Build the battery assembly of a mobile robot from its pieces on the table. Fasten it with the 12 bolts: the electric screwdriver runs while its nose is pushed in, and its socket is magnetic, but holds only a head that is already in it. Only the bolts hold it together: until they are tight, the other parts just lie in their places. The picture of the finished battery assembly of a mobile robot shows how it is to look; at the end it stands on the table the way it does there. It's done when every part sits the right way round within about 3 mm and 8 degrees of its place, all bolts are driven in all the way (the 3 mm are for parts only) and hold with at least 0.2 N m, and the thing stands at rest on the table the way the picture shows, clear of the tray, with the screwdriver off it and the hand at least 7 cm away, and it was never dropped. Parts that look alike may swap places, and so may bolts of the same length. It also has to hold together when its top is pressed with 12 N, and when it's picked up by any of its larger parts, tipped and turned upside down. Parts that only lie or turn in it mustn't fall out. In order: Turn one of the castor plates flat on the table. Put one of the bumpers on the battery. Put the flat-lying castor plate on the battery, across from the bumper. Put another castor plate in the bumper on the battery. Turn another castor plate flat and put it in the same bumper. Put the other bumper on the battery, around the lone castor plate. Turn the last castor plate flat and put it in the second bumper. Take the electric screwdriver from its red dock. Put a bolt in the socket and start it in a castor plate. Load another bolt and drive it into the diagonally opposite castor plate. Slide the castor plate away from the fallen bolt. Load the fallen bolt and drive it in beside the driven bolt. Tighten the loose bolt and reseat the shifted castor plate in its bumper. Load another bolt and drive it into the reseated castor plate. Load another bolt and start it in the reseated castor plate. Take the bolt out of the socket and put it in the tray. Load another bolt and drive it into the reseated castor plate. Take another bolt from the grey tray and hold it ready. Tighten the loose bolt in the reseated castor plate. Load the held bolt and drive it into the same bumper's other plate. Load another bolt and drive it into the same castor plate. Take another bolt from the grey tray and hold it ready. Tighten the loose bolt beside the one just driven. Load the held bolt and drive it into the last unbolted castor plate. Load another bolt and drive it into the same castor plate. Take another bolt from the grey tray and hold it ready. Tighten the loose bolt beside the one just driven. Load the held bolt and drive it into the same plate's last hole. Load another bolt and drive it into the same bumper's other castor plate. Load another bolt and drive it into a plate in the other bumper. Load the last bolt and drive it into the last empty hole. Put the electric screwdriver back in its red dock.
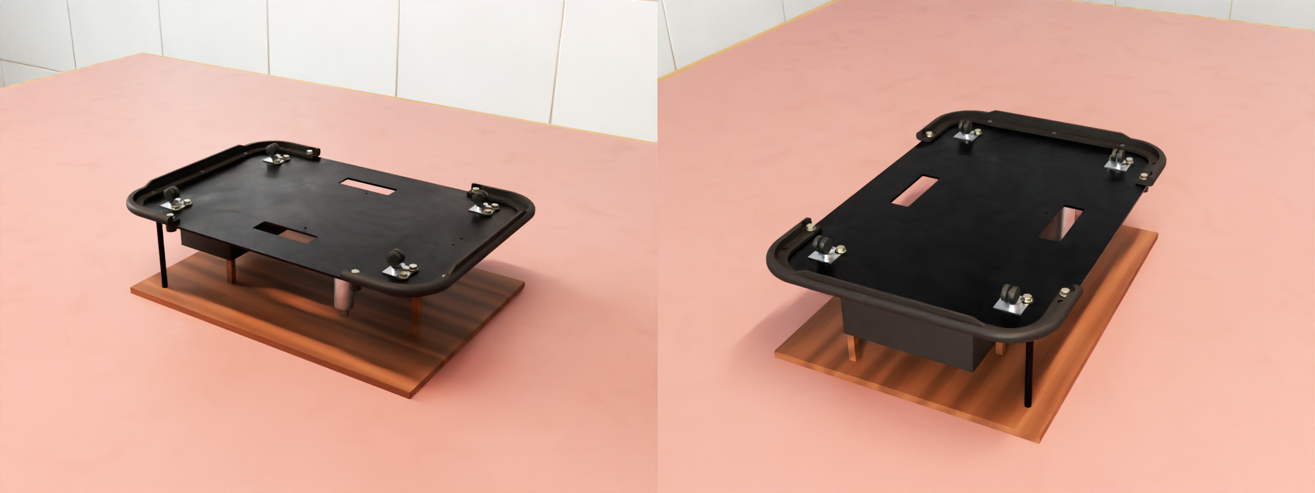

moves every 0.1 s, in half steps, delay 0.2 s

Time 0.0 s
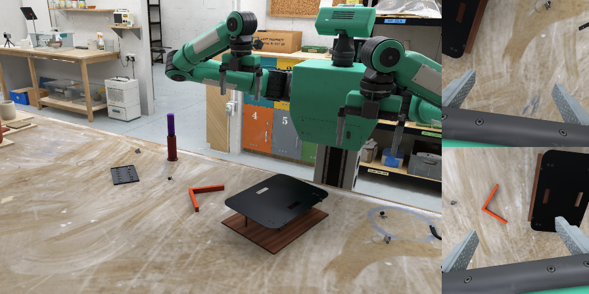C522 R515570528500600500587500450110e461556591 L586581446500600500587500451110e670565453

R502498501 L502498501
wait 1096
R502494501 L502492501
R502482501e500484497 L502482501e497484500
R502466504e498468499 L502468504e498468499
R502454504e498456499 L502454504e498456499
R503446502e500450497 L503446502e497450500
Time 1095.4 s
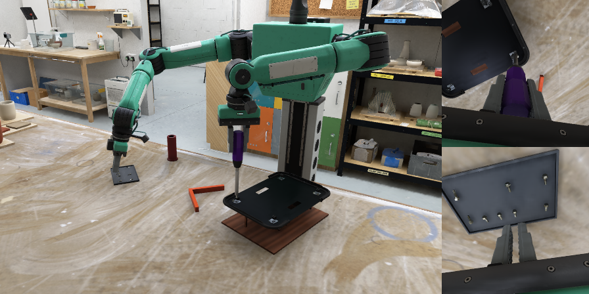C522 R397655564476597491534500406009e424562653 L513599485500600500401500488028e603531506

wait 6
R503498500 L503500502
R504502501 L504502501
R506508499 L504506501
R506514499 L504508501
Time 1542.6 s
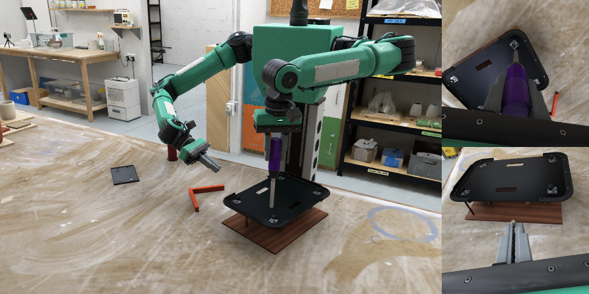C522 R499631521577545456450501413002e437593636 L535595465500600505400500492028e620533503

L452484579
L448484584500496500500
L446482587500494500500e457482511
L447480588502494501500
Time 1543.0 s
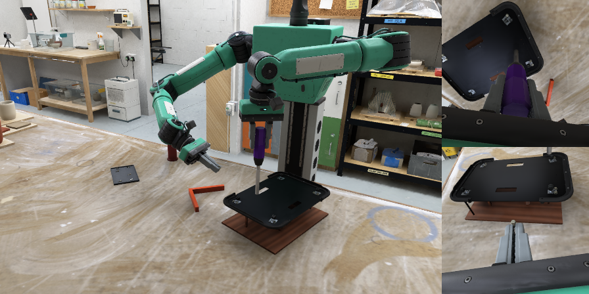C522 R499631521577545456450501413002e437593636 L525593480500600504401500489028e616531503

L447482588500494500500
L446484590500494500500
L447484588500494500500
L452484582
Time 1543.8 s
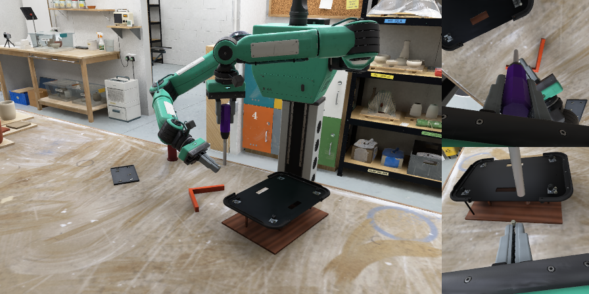C522 R499631521577545456450501413002e437593636 L503587515499600505402500480028e597524509

L491492523
L498494513
hold
hold
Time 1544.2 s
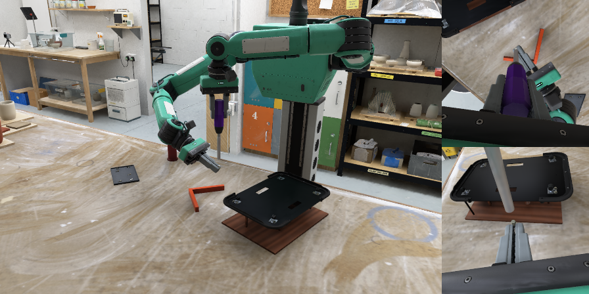C522 R499631521577545456450501413002e437593636 L498586522499600504402500479028e592523512

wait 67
L503498500
L503500500
L504506501
L506512499
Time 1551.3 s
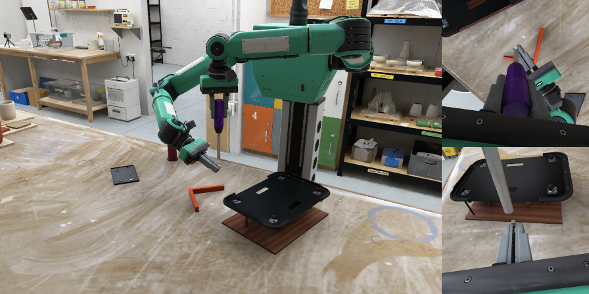C522 R499631521577545456450501413002e437593636 L498586522499600504402500479028e592523512

L505516496
L504516498
L503512500
L503506502
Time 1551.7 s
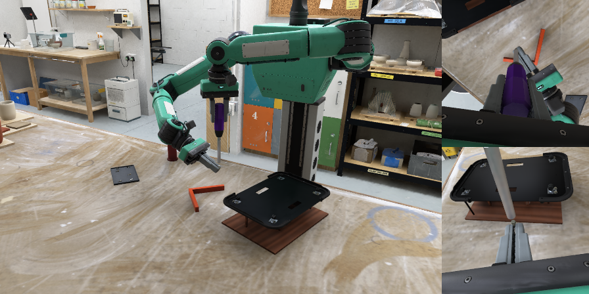C522 R499631521577545456450501413002e437593636 L499589521499600505402500479028e592524511

L503502502
L503500500
L503500500499498502500
hold
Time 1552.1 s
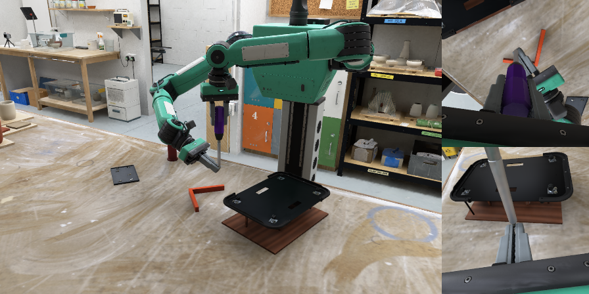C522 R499631521577545456450501413002e437593636 L499591521499600504402500479028e592526511

L505498504500496500500
L502496504500494500500
L500496503500492500500
L501496498500492500500
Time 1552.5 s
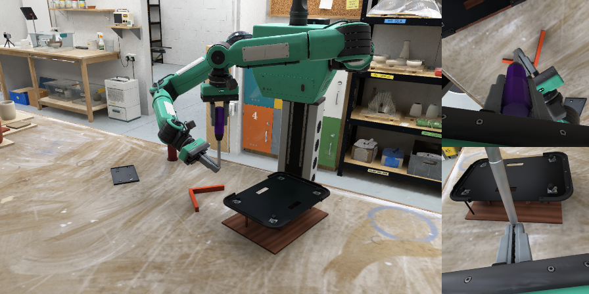C522 R499631521577545456450501413002e437593636 L499592521499600504403500477028e592526511

hold
L506498502500504503500
L506498505499512502500
L502498504500518500500
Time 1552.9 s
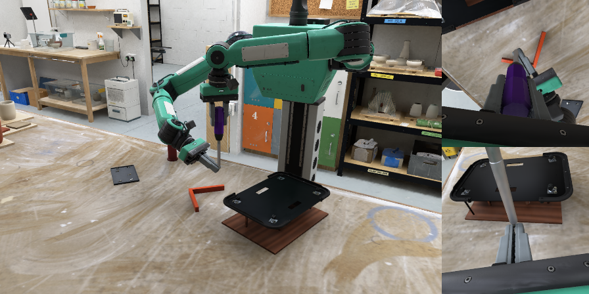C522 R499631521577545456450501413002e437593636 L499592521499600504404500473028e592526511

L499498502500516500500
L500498497502502501500
L502496497500492503500
hold
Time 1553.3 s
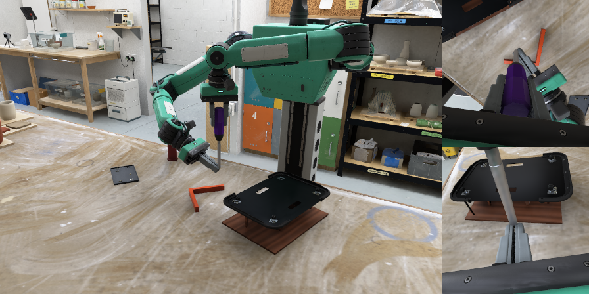C522 R499631521577545456450501413002e437593636 L499592521500600504401501483028e591526511

L503496502
L503496502499498502500
hold
hold
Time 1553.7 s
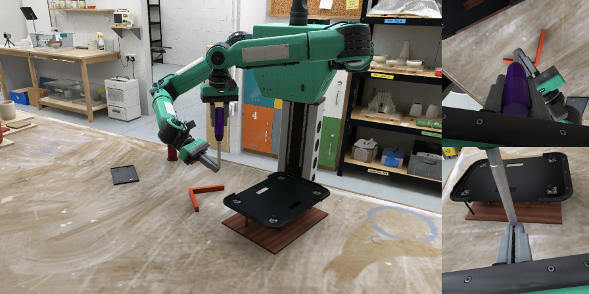C522 R499631521577545456450501413002e437593636 L499592521499600504402500479028e592526511

hold
hold
L502496501
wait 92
R504498501499500502514
R504498501499500502509
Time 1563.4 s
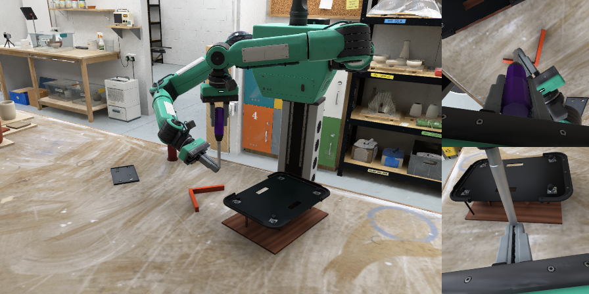C522 R499631521577545456450501413002e437593636 L499592521499600504402500479028e592526511

R502498501
hold
L503496500
R499496504 L503492500
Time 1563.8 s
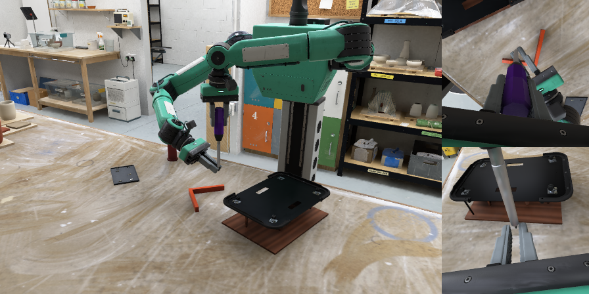C522 R499631521577545455450500413011e437593636 L499592521499600504402500479028e592526511

R493494510502500501500 L506490495
R480496517504496505500 L512488484
R467498525504492511503 L521490471
R451502533507488518500 L531494458
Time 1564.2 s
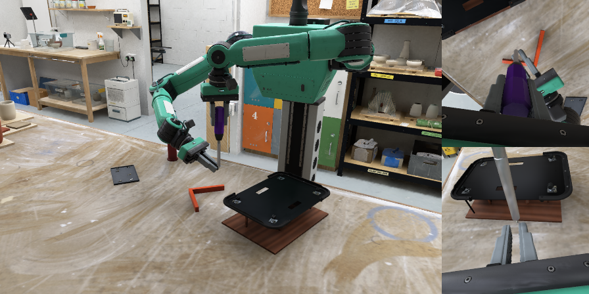C522 R497631522577546456450500413011e437593637 L499591520499600504402500479028e592526511

R436508542511482526497 L539498444e530502490
R420516551513476532500 L548500431
R410522555513472540500 L554502423
R406526557514468545500e486448492 L558506418
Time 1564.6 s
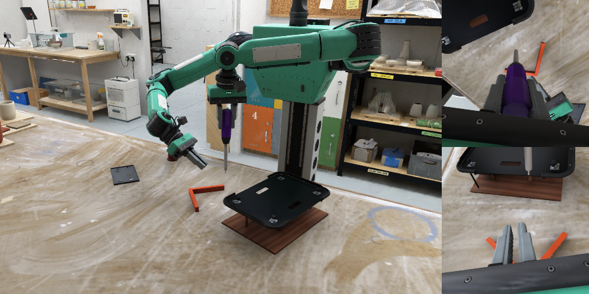C522 R485633530573560468460499408008e433587639 L506591510499600505402500479028e598526509

R403526557513468547500 L559510417
R398526557510468547500 L560510412
R396528557507468548500 L558510411
R392526555504468548500 L557506413
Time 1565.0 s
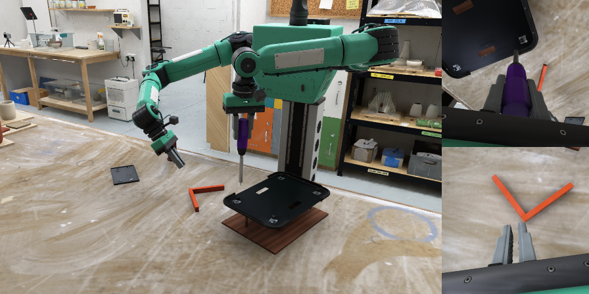C522 R463639542555583488482498402008e429577640 L518593492499600504402500479028e609527505

R390524555503466550500 L555508416
R392522552499468549500 L548512428
R394520549494468548500 L538514441
R396526550493468547500e490482537 L529510457
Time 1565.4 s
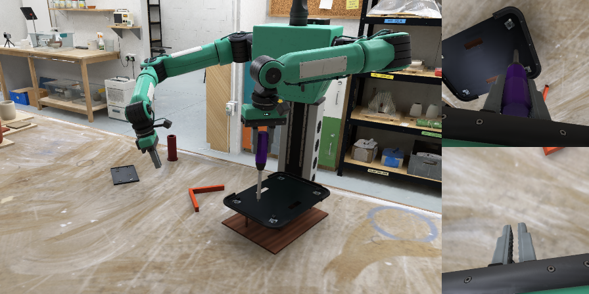C522 R440644553524597500507498400008e426571644 L529596473499600505402500479028e617531503

R401528546492470544500 L521508471
R414522539491474538500 L515506484
R435518531490480530500 L509502492
R452516522493484522500
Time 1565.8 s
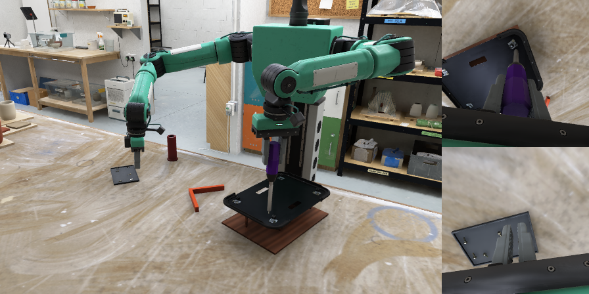C522 R417650563491600496530499405008e424567653 L535599464499600504402500479028e619534503

R466514515496490515500
R482508507497496508500
R495504504498498503500
hold
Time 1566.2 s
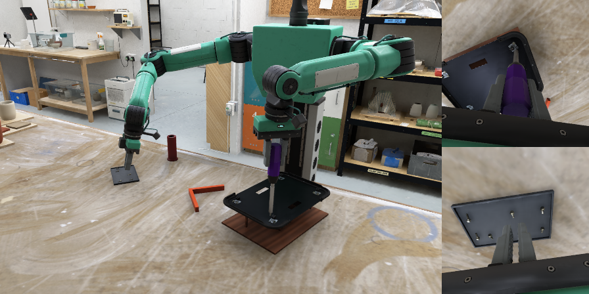C522 R407654567477597490540500408008e424567659 L535599463499600504402500479028e620534502

hold
hold
R502498501
hold
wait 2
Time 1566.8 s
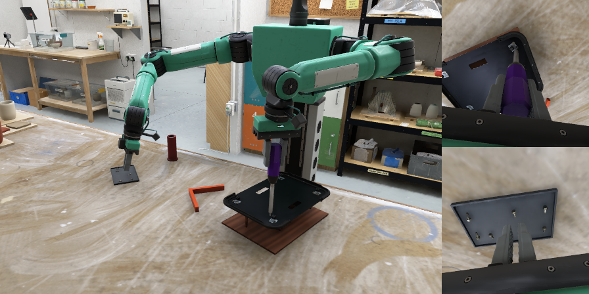C522 R407655567477597489540500409008e424567660 L535599463499600504402500479028e619534502

hold
hold
hold
hold
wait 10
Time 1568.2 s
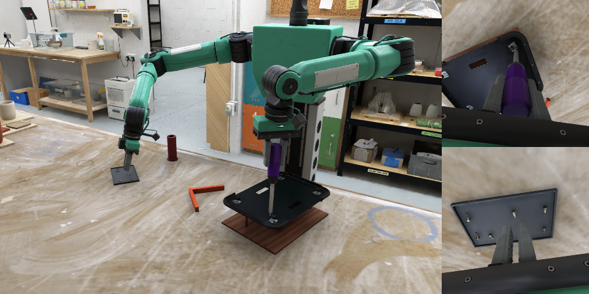C522 R407655567477597489540500409008e424567660 L535599463499600504402500479028e619534502

hold
hold
hold
hold
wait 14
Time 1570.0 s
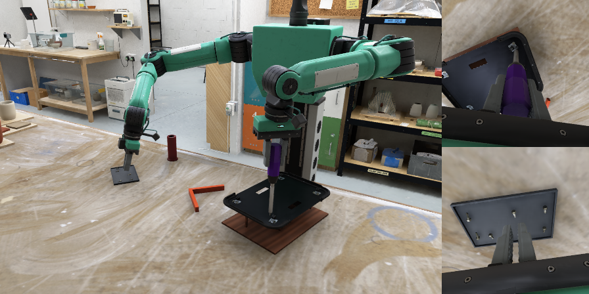C522 R407655567477597489540500409008e424567660 L535599463499600504402500479028e619534502

hold
hold
hold
hold
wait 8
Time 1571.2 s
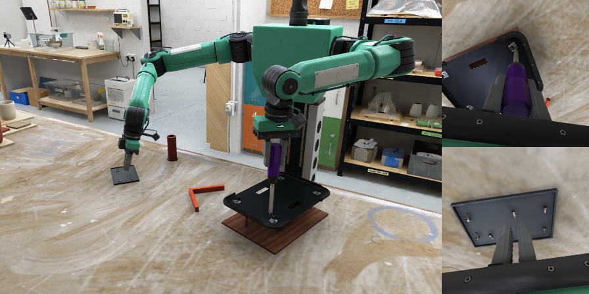C522 R407655567477597489540500409008e424567660 L535599463499600504402500479028e619534502

hold
hold
hold
hold
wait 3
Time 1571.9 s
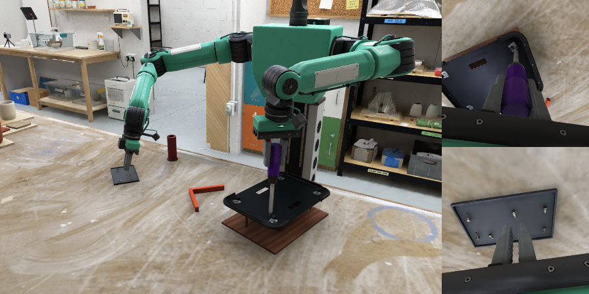C522 R407655567477597489540500409008e424567660 L535599463499600504402500479028e619534502

hold
hold
hold
hold
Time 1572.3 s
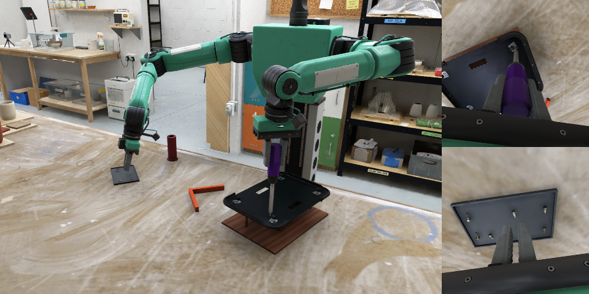C522 R407655567477597489540500409008e424567660 L535599463499600504402500479028e619534502

hold
hold
hold
hold
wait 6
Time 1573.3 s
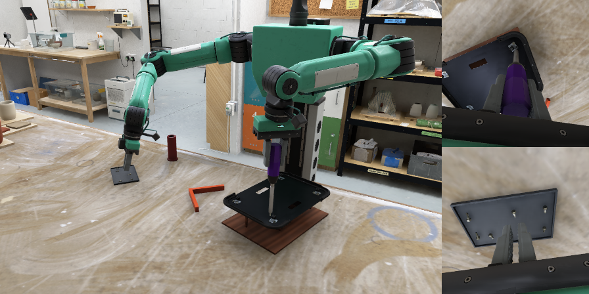C522 R407655567477597489540500409008e424567660 L535599463499600504402500479028e619534502

hold
hold
hold
hold
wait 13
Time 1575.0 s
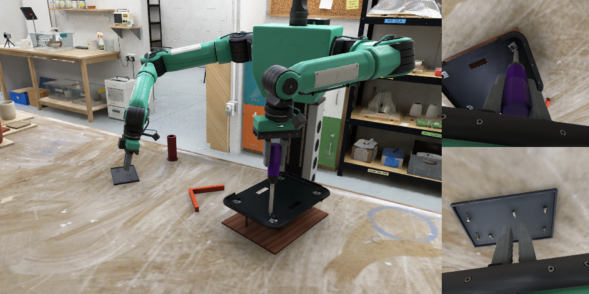C522 R407655567477597489540500409008e424567660 L535599463499600504402500479028e619534502

hold
hold
hold
hold
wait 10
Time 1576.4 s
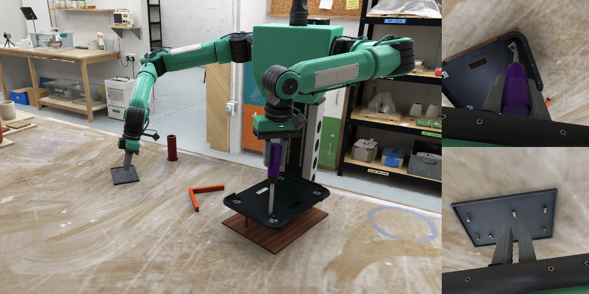C522 R407655567477597489540500409008e424567660 L535599463499600504402500479028e619534502

hold
hold
hold
hold
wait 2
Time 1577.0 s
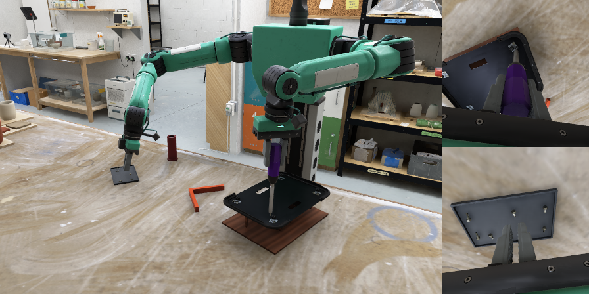C522 R407655567477597489540500409008e424567660 L535599463499600504402500479028e619534502

hold
hold
hold
hold
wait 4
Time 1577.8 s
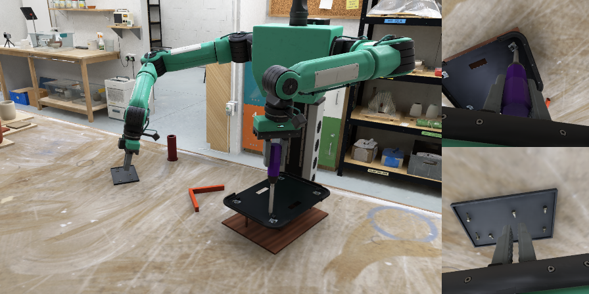C522 R407655567477597489540500409008e424567660 L535599463499600504402500479028e619534502

hold
hold
hold
hold
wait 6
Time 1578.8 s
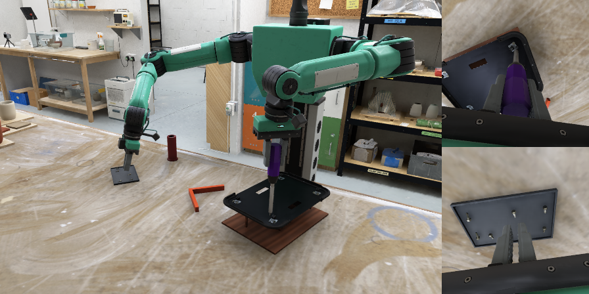C522 R407655567477597489540500409008e424567660 L535599463499600504402500479028e619534502

hold
hold
hold
hold
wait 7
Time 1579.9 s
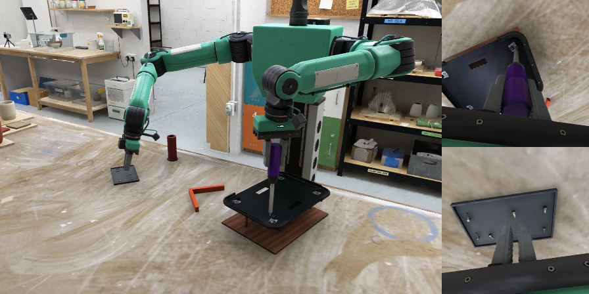C522 R407655567477597489540500409008e424567660 L535599463499600504402500479028e619534502

hold
hold
hold
hold
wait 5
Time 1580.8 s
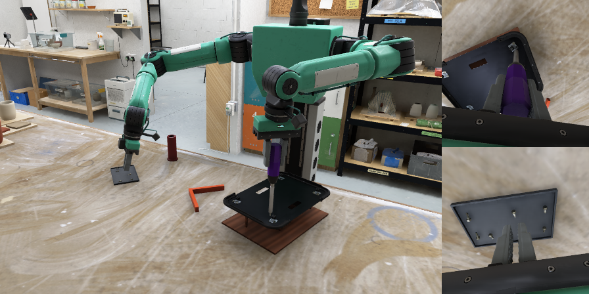C522 R407655567477597489540500409008e424567660 L535599463499600504402500479028e619534502

hold
hold
hold
hold
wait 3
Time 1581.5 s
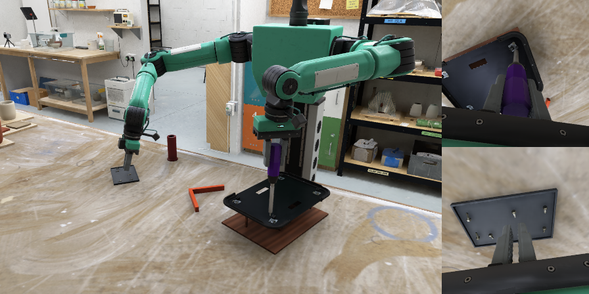C522 R407655567477597489540500409008e424567660 L535599463499600504402500479028e619534502

hold
hold
hold
hold
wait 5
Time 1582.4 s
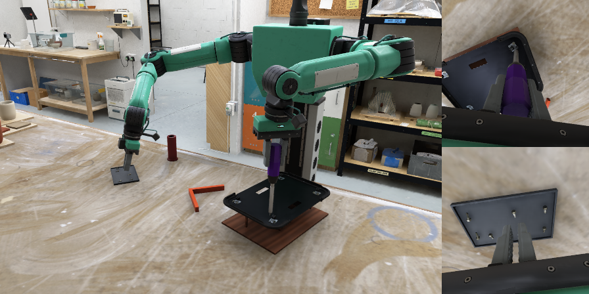C522 R407655567477597489540500409008e424567660 L535599463499600504402500479028e619534502

hold
hold
hold
hold
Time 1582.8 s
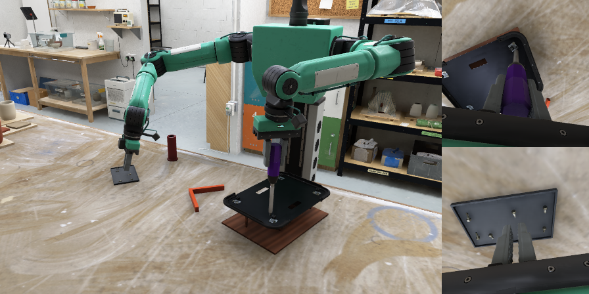C522 R407655567477597489540500409008e424567660 L535599463499600504402500479028e619534502

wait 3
R504500501
R504504501 L504498501
R503508500500498500500 L503502500
R502512501499496502500 L501506498
